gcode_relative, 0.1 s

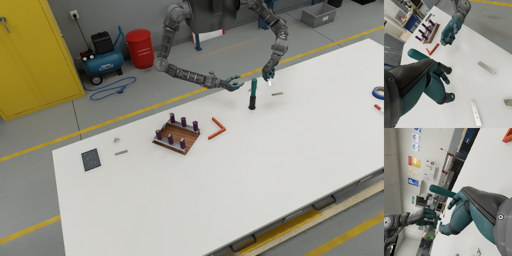R 367 55 149, 10 97 22, 99 -7 -16, 32, tips 15 14 124, 15 79 125, 7 44 74, -10 41 66. L 433 233 154, 14 19 -97, -14 97 17, 16, tips 15 -25 124, 16 -68 126, 6 -44 74, -10 -40 66. Base. Camera 1788 -666 1340, -68 17 -71, 32 94 -8

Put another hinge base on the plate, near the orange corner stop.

T1 G91 G1 X0.0 Y0.0 Z0.0 A0.0 B0.0 C0.0 S32.2
T2 G91 G1 X-12.7 Y9.9 Z-12.4 A-0.7 B1.7 C-3.4 S16.4
